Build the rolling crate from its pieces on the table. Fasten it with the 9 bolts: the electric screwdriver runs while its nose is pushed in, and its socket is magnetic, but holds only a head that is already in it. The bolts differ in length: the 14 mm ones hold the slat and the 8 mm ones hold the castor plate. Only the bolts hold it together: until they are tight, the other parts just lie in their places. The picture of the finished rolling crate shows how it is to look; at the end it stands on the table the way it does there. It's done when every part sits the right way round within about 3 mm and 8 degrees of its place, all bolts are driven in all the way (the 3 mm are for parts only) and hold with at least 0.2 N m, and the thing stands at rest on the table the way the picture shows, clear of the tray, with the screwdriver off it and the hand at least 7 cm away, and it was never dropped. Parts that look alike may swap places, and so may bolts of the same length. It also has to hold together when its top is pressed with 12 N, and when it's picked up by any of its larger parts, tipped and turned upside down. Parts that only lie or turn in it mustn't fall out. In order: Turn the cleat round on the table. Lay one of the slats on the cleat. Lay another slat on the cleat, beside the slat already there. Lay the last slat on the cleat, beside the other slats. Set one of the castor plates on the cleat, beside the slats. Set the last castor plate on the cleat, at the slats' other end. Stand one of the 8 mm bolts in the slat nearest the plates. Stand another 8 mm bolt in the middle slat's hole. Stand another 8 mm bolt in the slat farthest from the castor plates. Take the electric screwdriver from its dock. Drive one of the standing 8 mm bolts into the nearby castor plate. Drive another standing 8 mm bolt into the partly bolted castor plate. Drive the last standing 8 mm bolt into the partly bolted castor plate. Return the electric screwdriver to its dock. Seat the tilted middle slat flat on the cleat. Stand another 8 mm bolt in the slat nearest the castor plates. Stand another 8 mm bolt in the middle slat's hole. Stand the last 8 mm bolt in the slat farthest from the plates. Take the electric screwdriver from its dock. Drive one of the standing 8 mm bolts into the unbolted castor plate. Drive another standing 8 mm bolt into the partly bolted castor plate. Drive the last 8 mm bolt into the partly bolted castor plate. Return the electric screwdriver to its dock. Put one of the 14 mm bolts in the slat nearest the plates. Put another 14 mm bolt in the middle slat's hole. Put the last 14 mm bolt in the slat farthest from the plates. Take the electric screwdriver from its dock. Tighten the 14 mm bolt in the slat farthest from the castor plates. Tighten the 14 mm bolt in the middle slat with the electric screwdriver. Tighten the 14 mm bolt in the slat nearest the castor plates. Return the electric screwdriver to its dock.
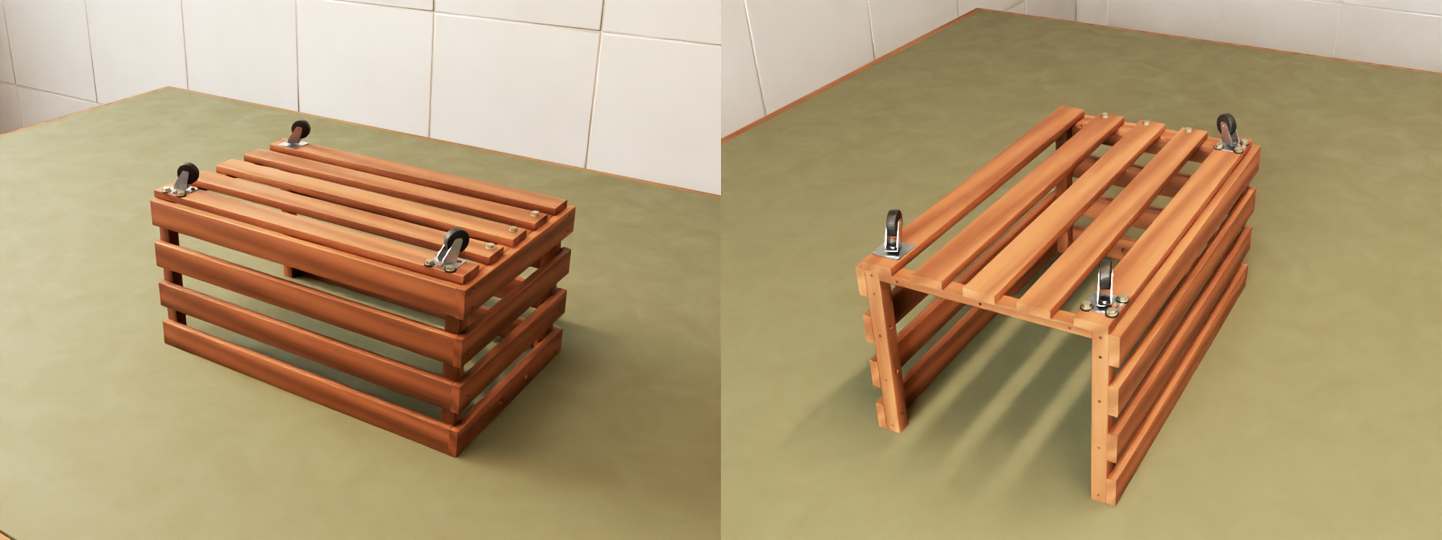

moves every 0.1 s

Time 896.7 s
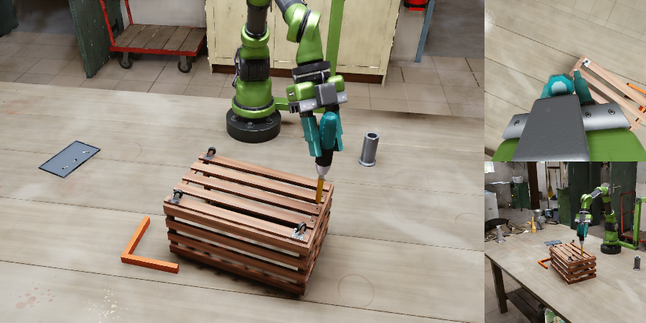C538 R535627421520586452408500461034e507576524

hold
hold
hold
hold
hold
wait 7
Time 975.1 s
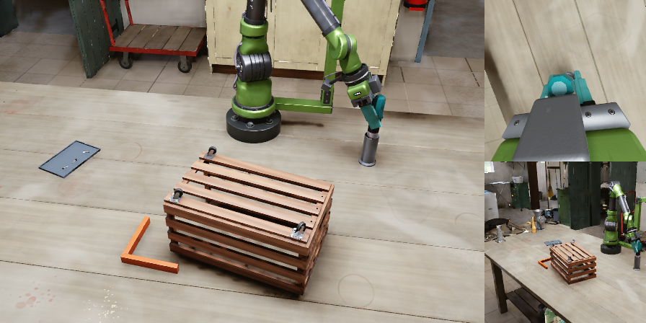C538 R585669510548586483468499405034e508570554

hold
hold
hold
hold
R500500500
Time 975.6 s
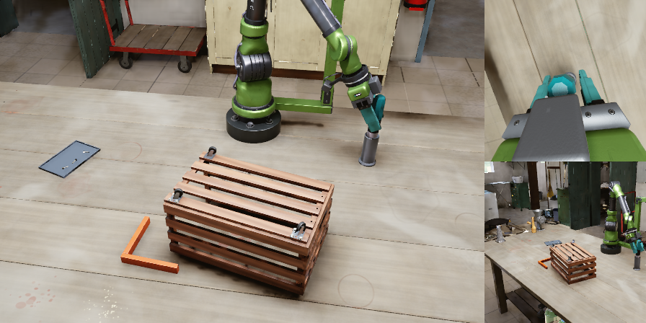C538 R585670510548586484468500405052e508570553

hold
hold
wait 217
R499497500
R497493501
R494488502
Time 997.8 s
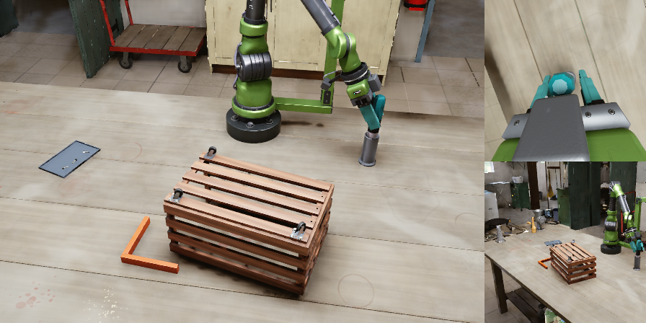C538 R584668511548586484468500405052e508570555

R492486503
R491484503
R490483504
R493481503e495504525
R497478500500500500460
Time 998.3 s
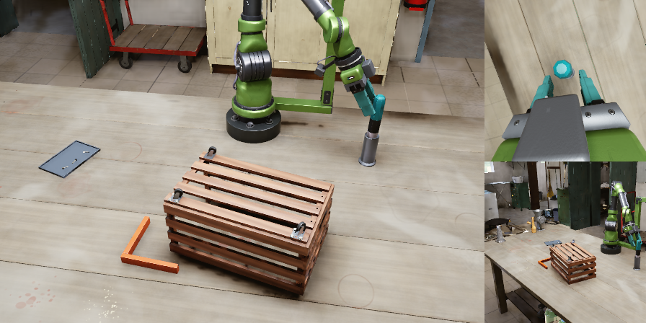C538 R580658512548586483468499405052e504571569

R499471498501501500500
R499463497501502500500
R496457493503505500500
R492454489506508500500
R488454483507511500500
